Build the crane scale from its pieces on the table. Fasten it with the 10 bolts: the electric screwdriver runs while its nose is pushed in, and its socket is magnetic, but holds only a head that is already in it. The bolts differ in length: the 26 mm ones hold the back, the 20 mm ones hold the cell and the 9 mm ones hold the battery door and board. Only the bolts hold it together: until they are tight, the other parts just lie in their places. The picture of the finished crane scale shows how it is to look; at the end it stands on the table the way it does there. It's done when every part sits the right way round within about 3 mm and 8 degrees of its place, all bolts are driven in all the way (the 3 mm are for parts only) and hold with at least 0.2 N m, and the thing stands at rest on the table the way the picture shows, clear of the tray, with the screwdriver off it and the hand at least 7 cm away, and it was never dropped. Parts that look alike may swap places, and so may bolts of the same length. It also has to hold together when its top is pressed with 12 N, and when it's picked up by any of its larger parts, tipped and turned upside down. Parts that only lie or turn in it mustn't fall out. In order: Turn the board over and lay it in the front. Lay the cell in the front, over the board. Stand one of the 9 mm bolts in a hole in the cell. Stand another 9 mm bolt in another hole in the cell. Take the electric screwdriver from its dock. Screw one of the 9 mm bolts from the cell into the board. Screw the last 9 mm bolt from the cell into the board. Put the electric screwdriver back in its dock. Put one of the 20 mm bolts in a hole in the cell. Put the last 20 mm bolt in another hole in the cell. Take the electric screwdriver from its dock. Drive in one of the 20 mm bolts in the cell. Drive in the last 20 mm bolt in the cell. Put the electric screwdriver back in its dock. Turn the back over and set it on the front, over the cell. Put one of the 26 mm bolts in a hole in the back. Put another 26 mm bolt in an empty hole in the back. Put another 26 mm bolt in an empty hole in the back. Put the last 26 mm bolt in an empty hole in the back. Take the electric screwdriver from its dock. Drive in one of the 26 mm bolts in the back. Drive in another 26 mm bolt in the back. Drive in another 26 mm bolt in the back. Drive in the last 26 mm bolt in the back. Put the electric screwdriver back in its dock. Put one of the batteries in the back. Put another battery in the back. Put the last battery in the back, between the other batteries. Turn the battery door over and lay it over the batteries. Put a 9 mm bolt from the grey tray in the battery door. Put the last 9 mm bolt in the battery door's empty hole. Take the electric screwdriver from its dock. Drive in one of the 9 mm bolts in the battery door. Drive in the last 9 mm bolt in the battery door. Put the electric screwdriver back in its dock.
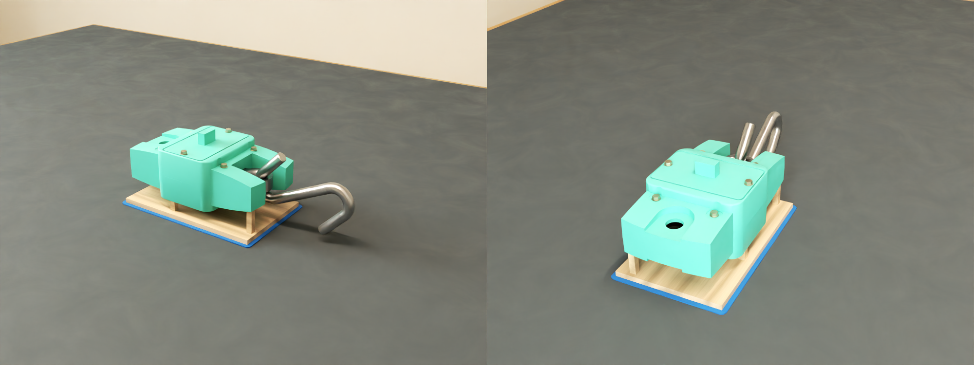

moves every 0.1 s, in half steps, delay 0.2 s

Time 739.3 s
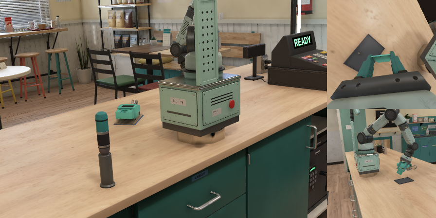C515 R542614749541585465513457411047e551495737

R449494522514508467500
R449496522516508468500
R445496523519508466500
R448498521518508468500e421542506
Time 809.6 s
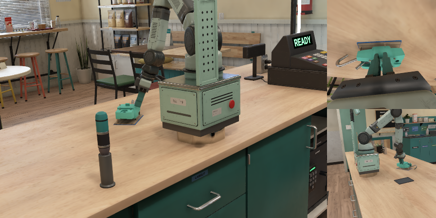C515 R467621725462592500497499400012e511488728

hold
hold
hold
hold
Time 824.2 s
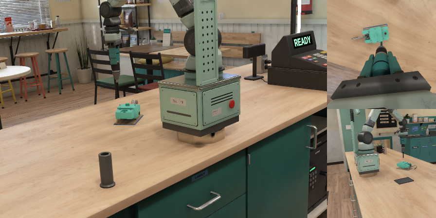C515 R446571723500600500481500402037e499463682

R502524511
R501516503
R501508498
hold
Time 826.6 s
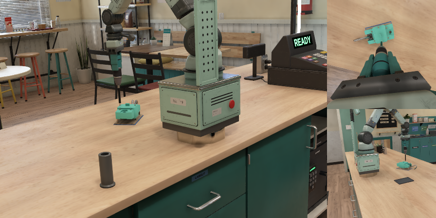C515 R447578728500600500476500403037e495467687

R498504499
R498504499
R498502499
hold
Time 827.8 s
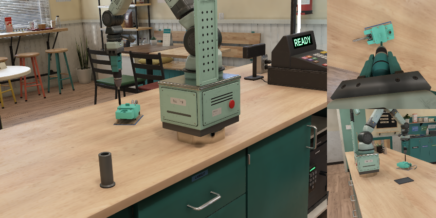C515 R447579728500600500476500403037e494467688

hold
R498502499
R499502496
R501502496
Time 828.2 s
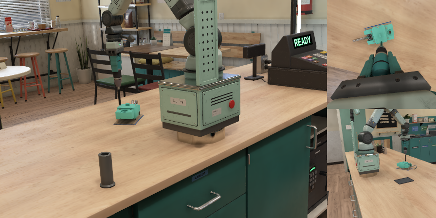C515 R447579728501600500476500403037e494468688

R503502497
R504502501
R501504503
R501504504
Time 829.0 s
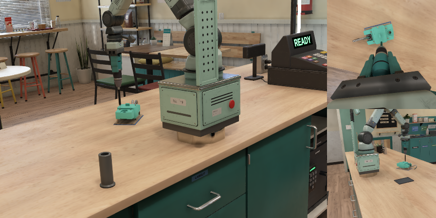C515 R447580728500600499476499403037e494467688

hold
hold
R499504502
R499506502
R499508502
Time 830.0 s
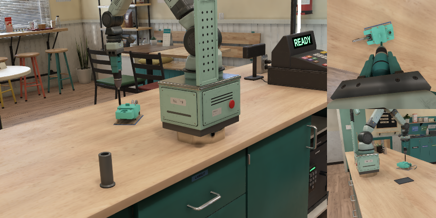C515 R447580728501600499476499403037e493468688

hold
R499506502
R499508502
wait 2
R502508501
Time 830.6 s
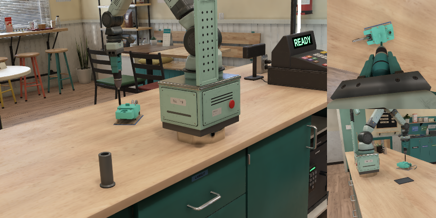C515 R447580728501600499476500403037e493468688

hold
R500508500
hold
hold
hold
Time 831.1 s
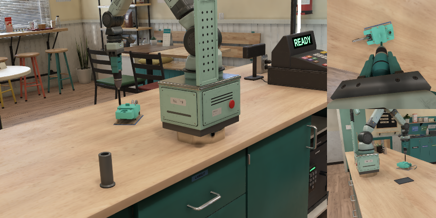C515 R447580728500600499476500403037e493468688

hold
hold
R499510502
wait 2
R500512500
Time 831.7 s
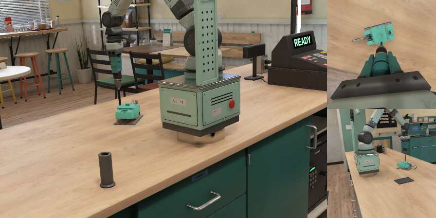C515 R447580728501600499476500403037e493468688

hold
R500498500500500500500
hold
hold
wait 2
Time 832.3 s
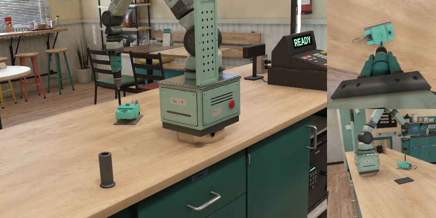C515 R447580728501600499476499403037e493468688

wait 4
R500500500502500501500
R502494501
R502484501
R499472502
R499470502
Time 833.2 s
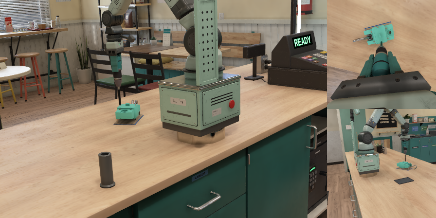C515 R447579728501600500476500403037e494467688

R499490502502500501500
R502510501
R502514501
R500508500
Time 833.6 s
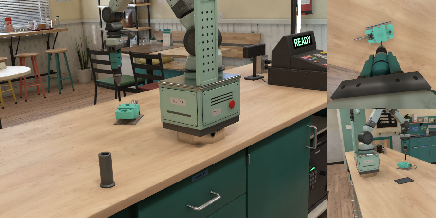C515 R447576728500600501476501403037e496466687

hold
hold
hold
hold
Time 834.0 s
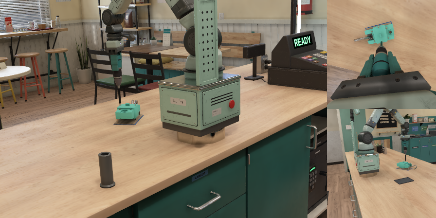C515 R447578728500600501476501403037e495467687

hold
hold
hold
hold
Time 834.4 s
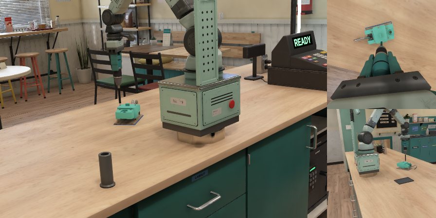C515 R447578728500600501476501403037e495467687

hold
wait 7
R500500500
R499500497
R499502497
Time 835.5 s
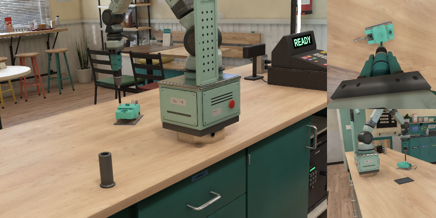C515 R447578728500600501476501403037e495467687

R498502499
R500502500
R497502501
hold
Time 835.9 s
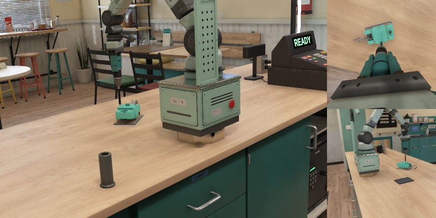C515 R447579728500600501476501403037e494467687

R498500499
R501500496
hold
R503500499
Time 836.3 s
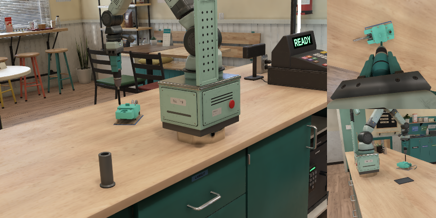C515 R446579728500600501476501403037e494467688

R502500501
R501500503
R499502504
hold
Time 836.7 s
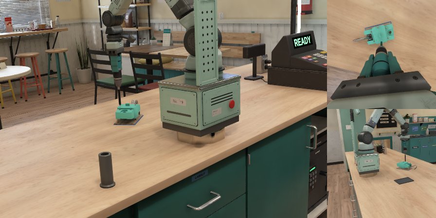C515 R447579727500600501476501403037e494467687

hold
R497502501
R498502499
hold
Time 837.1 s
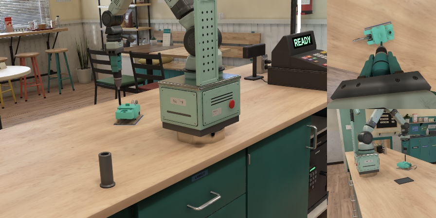C515 R447579728501600500476500403037e494467688

R501502498
R503504499
R504504501
R501504503
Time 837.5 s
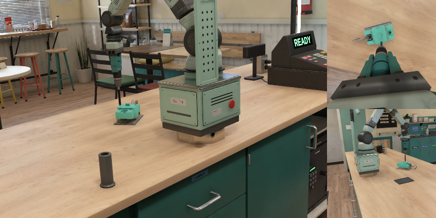C515 R447580727500600500476500403037e494467688

hold
R499504502
R497504501
hold
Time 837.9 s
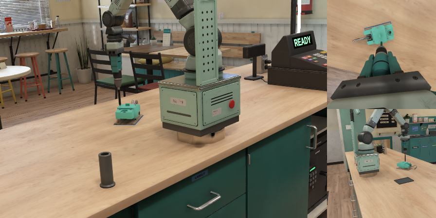C515 R447580727500600500476500403037e494467688

R500504500
hold
hold
hold
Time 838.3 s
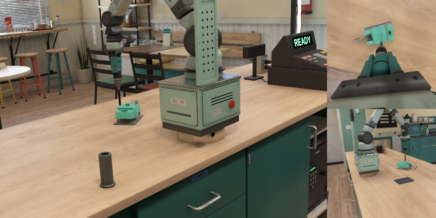C515 R447580727500600500476500403037e494468688

R501506503
R499508502
R500508500
R500508500
hold
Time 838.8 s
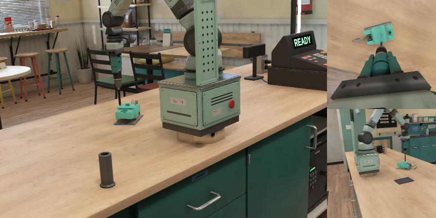C515 R447580727500600500476500403037e494468688

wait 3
R501508503
hold
hold
R500508500
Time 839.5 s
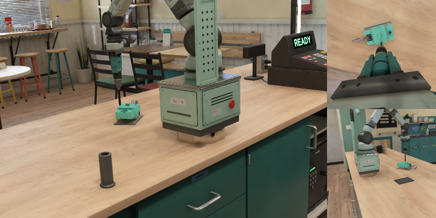C515 R447581728500600500476500403037e493468688

R500510500
hold
hold
hold
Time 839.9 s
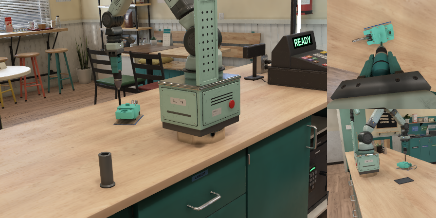C515 R447581727500600500476500403037e493468688

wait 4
R499512502
hold
R500498500500500500500
R500498500502500501500
hold
hold
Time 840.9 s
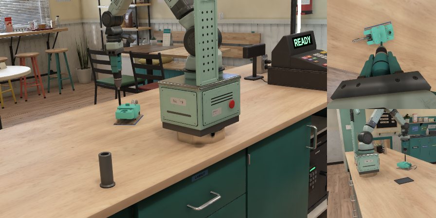C515 R447580728501600500475500403037e494468688

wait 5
R501500503
R501492503
R499484502
R500472500502500501500
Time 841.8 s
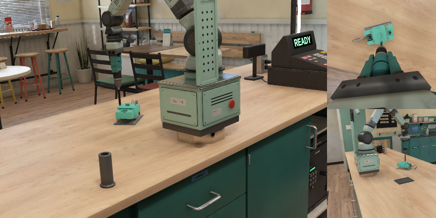C515 R447580728501600500476500403037e494467688

R500472500
R501494503
R501512503
R500514500
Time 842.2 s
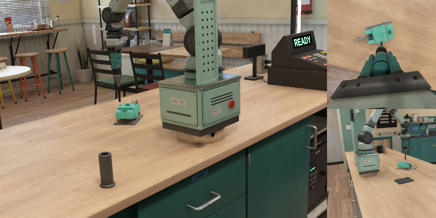C515 R447576728500600501476501403037e496466686

R500508500
hold
hold
hold
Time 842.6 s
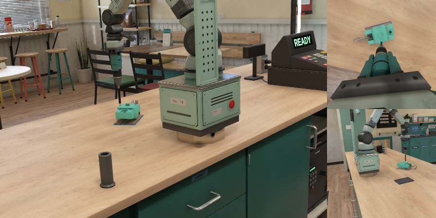C515 R447578728500600501476501403037e495467687

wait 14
R499500497
hold
R498502499
R497502501
R498502499
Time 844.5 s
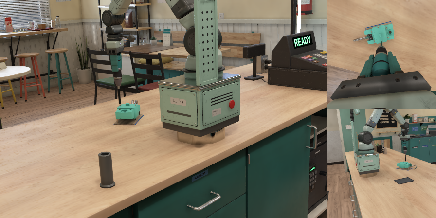C515 R447579728500600501476501403037e494467687

hold
R501500498
R503500499499500502500
hold
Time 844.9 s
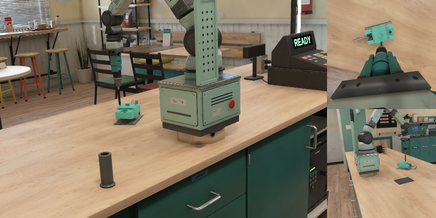C515 R446579728500600501476501403037e494467688

R502500501
hold
R499500502
R497500501
